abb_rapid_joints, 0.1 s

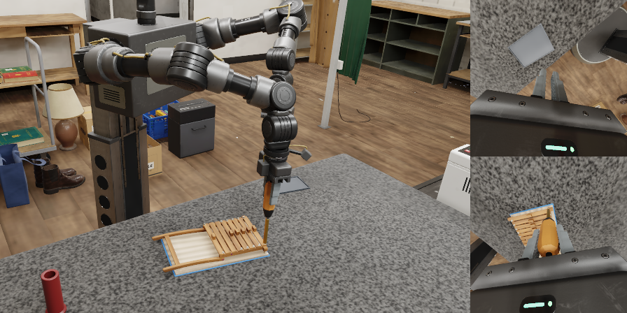R joints 103 9 -126 63 -67 26 -87, 641 -193 195, -2 -3 -100, 78 -62 0, 31. L joints 111 25 -125 116 -59 7 -83, 469 201 193, 0 0 -100, -99 -17 0, 12. Torso joints 757. Base. Camera 1051 -1158 829, -43 79 -44, 86 50 5
T_ROB_R: MoveAbsJ [102.7,9.4,-125.9,63.1,-66.6,26.2,-86.9], vmax, fine, tool0;
T_ROB_R: g_MoveTo 31.5;
T_ROB_L: MoveAbsJ [111.1,25.0,-125.0,116.0,-58.9,6.7,-83.2], vmax, fine, tool0;
T_ROB_L: g_MoveTo 11.5;
Set_torso [756.7];
Set_base [0.0,0.0,0.0];

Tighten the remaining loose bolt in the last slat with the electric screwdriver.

T_ROB_R: MoveAbsJ [102.2,9.5,-125.9,62.9,-66.0,25.9,-86.9], vmax, fine, tool0;
T_ROB_R: g_MoveTo 0.0;
T_ROB_L: MoveAbsJ [111.1,24.8,-125.0,115.7,-59.0,6.9,-83.3], vmax, fine, tool0;
